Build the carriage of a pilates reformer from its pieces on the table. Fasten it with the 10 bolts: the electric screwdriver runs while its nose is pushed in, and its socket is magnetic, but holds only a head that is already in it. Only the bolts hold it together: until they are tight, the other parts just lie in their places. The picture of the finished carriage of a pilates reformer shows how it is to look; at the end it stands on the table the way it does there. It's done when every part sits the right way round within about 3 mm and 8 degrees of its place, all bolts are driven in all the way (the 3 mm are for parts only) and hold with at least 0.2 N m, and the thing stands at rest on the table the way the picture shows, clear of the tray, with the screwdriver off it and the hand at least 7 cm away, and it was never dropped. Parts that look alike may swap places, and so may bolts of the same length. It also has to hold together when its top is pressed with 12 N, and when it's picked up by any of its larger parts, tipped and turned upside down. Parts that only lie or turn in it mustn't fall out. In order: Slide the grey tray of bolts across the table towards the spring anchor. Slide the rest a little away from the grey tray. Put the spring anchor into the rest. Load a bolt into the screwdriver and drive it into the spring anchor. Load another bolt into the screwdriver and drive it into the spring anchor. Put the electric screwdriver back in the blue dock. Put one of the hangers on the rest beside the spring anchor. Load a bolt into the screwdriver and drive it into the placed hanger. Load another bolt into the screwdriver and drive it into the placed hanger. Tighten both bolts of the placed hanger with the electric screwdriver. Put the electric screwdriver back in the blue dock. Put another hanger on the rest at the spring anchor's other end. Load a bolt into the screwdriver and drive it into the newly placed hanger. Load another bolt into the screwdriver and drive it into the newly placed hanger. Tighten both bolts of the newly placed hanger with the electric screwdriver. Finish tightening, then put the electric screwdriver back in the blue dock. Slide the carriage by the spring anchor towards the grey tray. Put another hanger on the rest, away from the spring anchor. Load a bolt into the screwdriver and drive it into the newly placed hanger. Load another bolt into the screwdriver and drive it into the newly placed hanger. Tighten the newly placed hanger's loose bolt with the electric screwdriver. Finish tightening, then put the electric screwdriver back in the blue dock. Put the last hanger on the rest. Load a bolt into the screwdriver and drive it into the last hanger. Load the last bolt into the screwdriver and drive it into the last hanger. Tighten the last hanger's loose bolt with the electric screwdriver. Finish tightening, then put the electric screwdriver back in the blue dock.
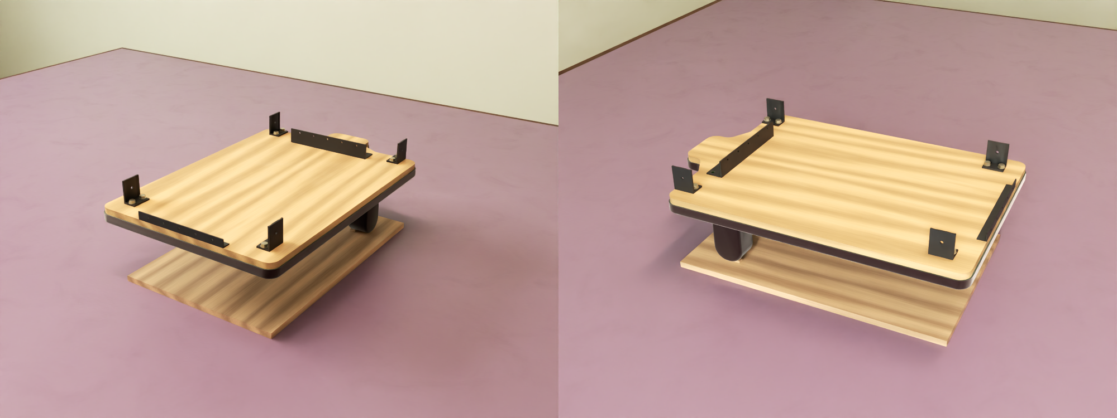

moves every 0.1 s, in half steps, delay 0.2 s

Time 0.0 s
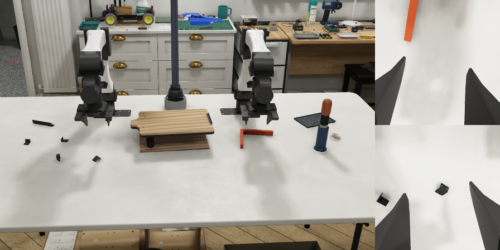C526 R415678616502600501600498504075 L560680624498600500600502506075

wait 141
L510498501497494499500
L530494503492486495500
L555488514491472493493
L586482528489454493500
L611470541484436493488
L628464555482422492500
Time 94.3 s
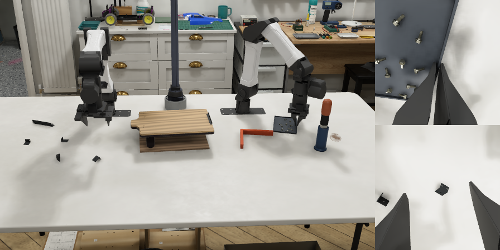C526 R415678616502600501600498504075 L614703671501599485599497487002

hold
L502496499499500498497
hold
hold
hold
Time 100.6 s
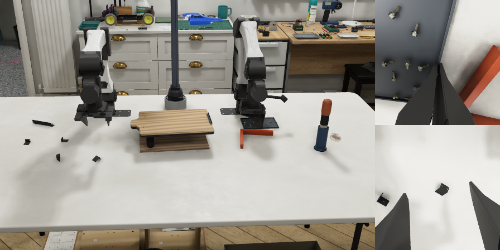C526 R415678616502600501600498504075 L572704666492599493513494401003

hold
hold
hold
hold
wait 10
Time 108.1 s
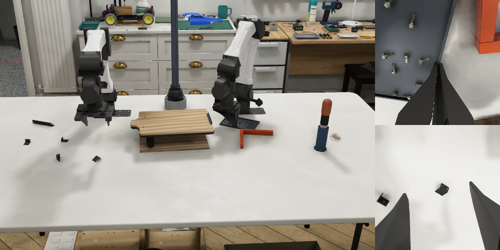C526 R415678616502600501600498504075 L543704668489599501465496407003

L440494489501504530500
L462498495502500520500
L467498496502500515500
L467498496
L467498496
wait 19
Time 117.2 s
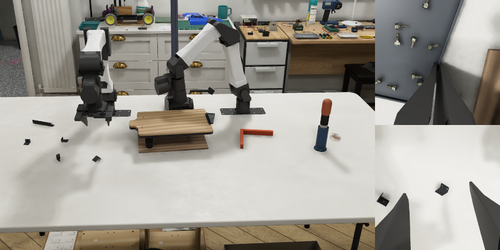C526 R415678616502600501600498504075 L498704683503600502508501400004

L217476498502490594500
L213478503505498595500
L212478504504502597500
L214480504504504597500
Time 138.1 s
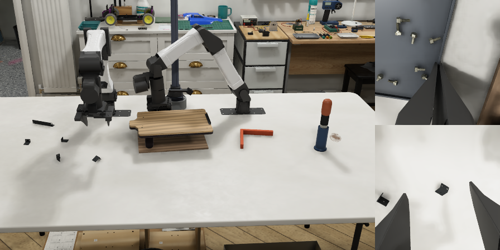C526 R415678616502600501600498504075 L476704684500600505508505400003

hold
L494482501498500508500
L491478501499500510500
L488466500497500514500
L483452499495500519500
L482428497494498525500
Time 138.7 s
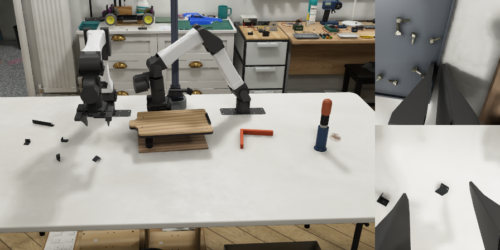C526 R415678616502600501600498504075 L476703684500600505508505400011

L485406495495494531500
R510496501496496498500 L493388488494490534504
R529492502492488495500 L503378477494484536500
R553484508489476493493 L518374459494476536500
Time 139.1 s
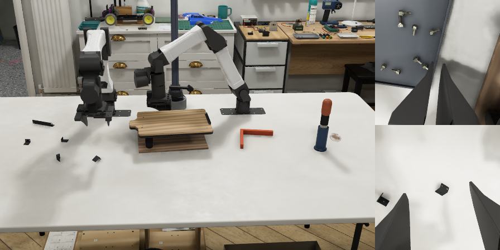C526 R415678616502600501600498504075 L475696683491600502508503400011

R584478516486462492500 L539376440494466534500
R614466528480448491492 L558378426495458531500
R635458539477438488500 L576380420494452529500
R643456553476432486493 L590384421496448528505
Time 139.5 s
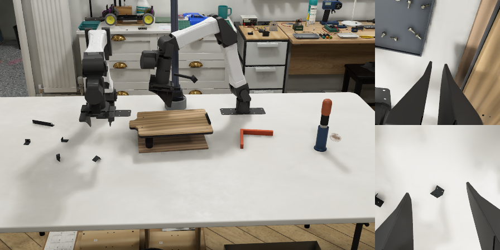C526 R421678618503600500599497513061 L476679675474596495518500402015

R642460567478428487500 L598390426495444526500
R635468578480426486492 L608400431496442525500
R628476587483426487500 L616414436497438523500
R623482594486426488493 L625428440500436519500
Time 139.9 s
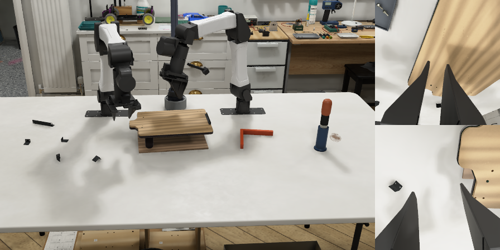C526 R439674625507600494591496541054 L487665662465592483539498408020

R617486600487424487500 L630444441502432515500
R613490608490424487492 L635470445511428510505
R604498617493422488500 L634500448520426502500
R597504624496422489492 L636524452530424499504
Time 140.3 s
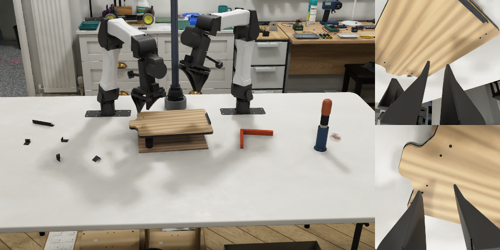C526 R458672639512599492571497571039 L505655649465588468567500425020

R588510634497422490500 L637540456534424498500
R578516635498424492494 L632554464538426498500
R566522635500426493500 L621560472541432499500
R555528621499434491496 L600554485538442501500
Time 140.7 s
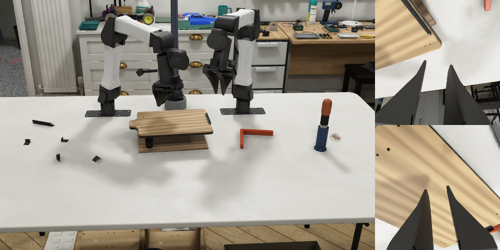C526 R473673657516599496540497592023 L527656640478590463590504456027

R543536600498444489500 L572542497530456503500
R535546570499458487500 L545526501522470506505
R529556541497472483500 L519512505
R527562519497484479500 L503506505510490506500
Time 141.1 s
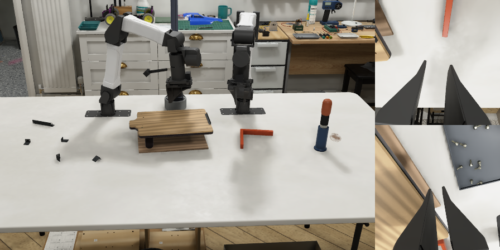C526 R482680678515599503504496600013 L547666635491596475599506489027

R527564507496490477500
R527556503496492474500
R529544502496494474500
R529528502
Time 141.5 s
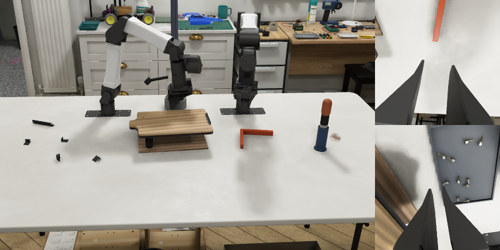C526 R482691682516599504498497600013 L549666635492597477600507493032

R529514502497494479500 L494502501505496504503
R527502503498494480500
R521498504 L494502501505496504494
hold
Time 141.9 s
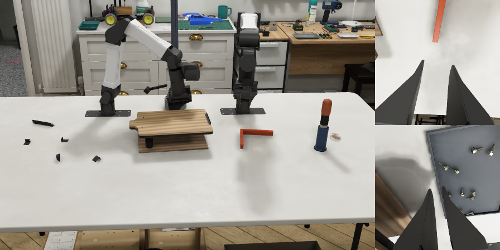C526 R483697682520598502497498600013 L549666635492597477600507493035

hold
hold
hold
hold
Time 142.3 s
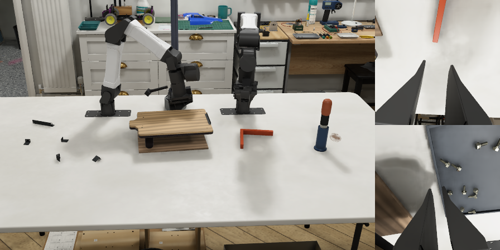C526 R484698681523597502497499600013 L549666635492597477600507494029

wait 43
R506490506
hold
hold
hold
hold
hold
hold
hold
hold
hold
hold
hold
hold
hold
hold
hold
hold
hold
hold
hold
hold
hold
L495502503
hold
hold
hold
hold
hold
hold
hold
hold
hold
hold
hold
hold
hold
hold
hold
hold
hold
hold
hold
hold
hold
hold
hold
R508494505501496495500
R509502504502498496500
R511506503
R515506502504500495500
R518506503503498493500
R521506504505498492500
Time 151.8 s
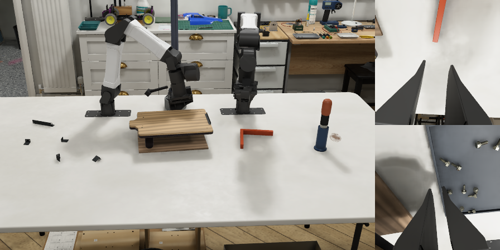C526 R485698681524597502497499600013 L549666635491597477600507494029

R521508504
R517514506505498497500
R511520507504498500500
R507526508507498503500
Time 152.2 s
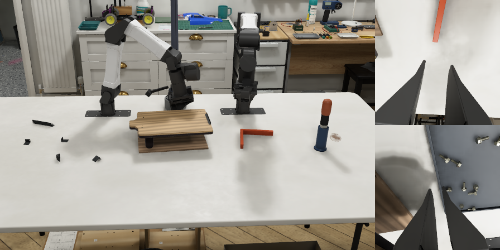C526 R486698681526597502497499600013 L549666635491597477600507494029

R504528507
R504528507506498506500
R504524507
R502522508505498504500
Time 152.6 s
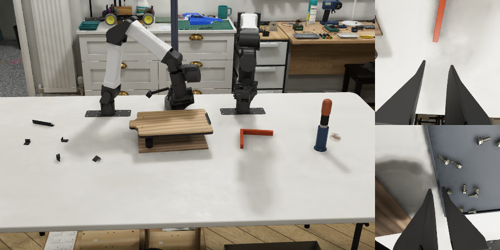C526 R486700682524597503497498600013 L549666635491597477600507494029

R503520505505500504500
R503522505505500504500
R501526506506500506500
R501528506
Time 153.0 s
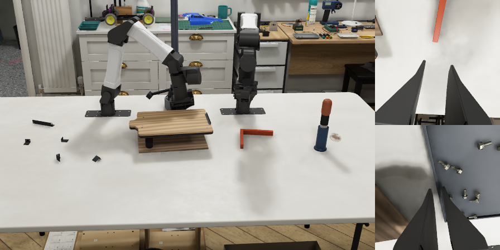C526 R486702682522597503497497600013 L549666635491597477600507494029

R501524506505500504500
R501524506
R501526506506500506500
hold
R500518504505500504500
R499506503501500502500
R500498500500500500495
hold
R500498500500500500497
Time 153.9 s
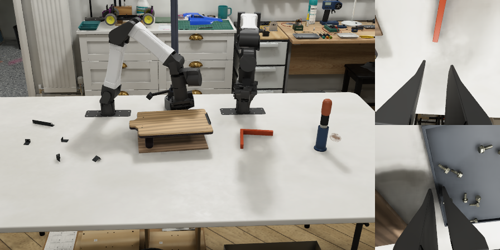C526 R485703682521598504497497600013 L549666635491597477600507494029

hold
hold
hold
R500498500500496500497
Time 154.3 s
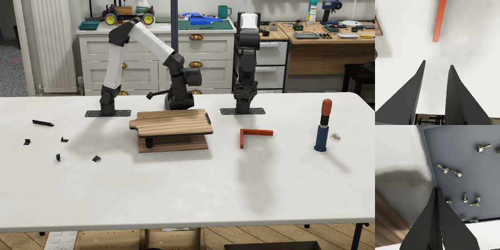C526 R485703682521598503499497600003 L549666635491597477600507494029

hold
hold
hold
hold
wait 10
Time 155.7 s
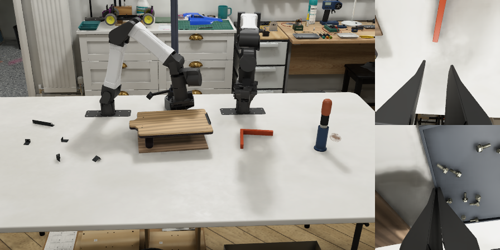C526 R485703682521598503499497600003 L549666635491597477600507494029

hold
hold
hold
hold
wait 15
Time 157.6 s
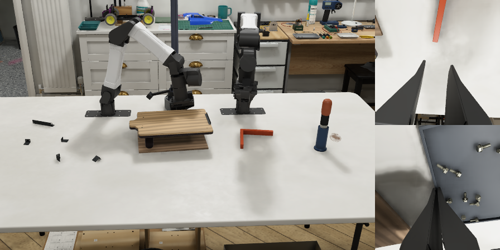C526 R485703682521598503499497600003 L549666635491597477600507494029

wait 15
R494500501499494503500
R461506505501496518500
R421512507502498534500
R382512505501498548500
R352508502499498557500
R341508499497498558500
R335510496494496557500
R324510493
R315510494495494559500
R307512496498492559500
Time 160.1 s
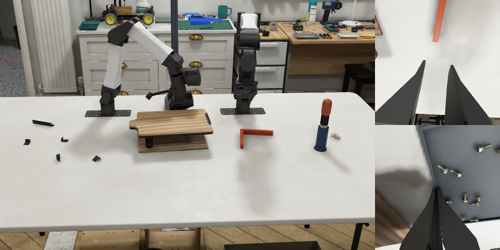C526 R483703682520598503500497600003 L549666635491597477600507494029

R301512497501490560500
R297514495501486560500
R295512491501482560500
R294512490500480563500
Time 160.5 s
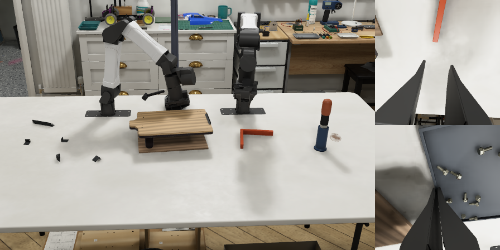C526 R479703681525597502502498600003 L549666635491597477600507494029

R294512490499476566500
R305512492
R316512495499476566500
R326512496
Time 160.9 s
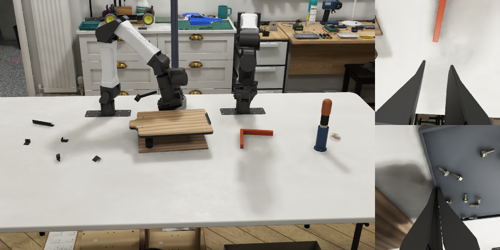C526 R472703679526596502500498600003 L549666635491597477600507494029

R331512498498478564500
hold
R340512502
hold
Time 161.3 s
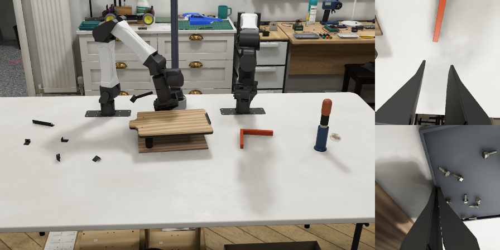C526 R469703677526597502497499600003 L549666635491597477600507494029

R351512504
R373510506498488552500
R398510505498490540500
R427508506500492528500
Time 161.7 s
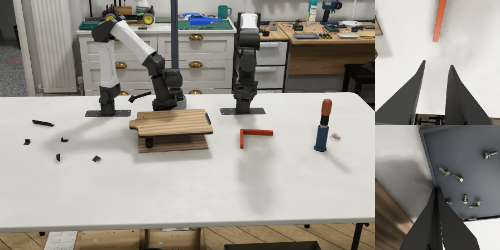C526 R467703677525597502495499600003 L549666635491597477600507494029

R453504507503494517500
R458504508504494514500
hold
hold
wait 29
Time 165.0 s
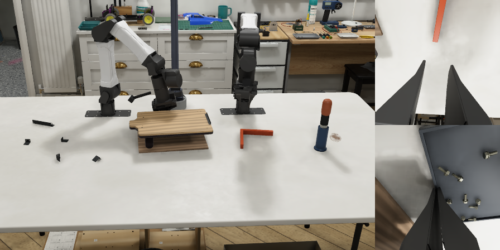C526 R468703677526597502495499600003 L549666635491597477600507494029

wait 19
R450506509502494520500
R429510510501496530500
R399514511502496543500
R356514516503492561500
R319510517503490575500
R304508514500486579500
R293506509500482582500
R286506504500478582500
R281506500501474581500
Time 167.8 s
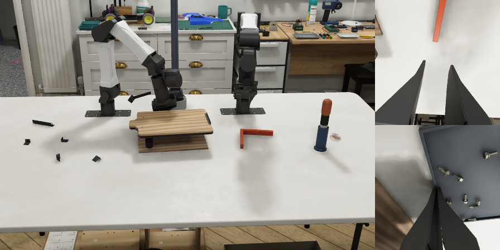C526 R466703677524597502494499600003 L549666635491597477600507494029

R277506504506470578500
R275508513510468576500
R272508519512466574500
R274506527513466573500
